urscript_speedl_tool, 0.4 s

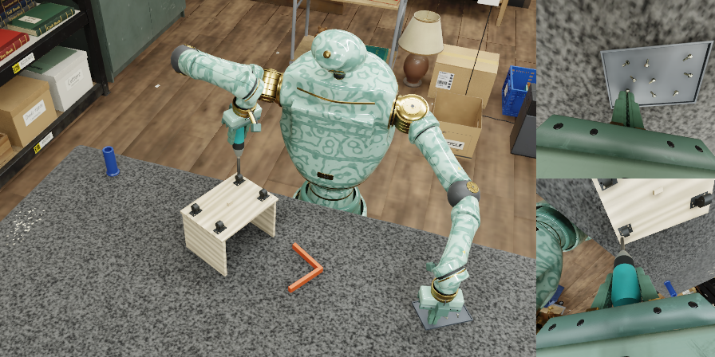R -78 1001 1320, -18 97 19, -76 -1 -65, 37. L 490 1311 884, 0 100 -1, 100 0 -8, 2. Base. Camera 2087, 1 66 75, 100 -2 0

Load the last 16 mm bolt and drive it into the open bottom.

speedl(in_tool([0.000, 0.000, 0.000, 0.00, 0.00, 0.00]), a=5) # right
rq_move(255) # right
speedl(in_tool([0.000, 0.000, -0.015, 0.00, 0.00, 0.00]), a=5) # left
rq_move(254) # left
set_base([0.000, 0.000, 0.000])
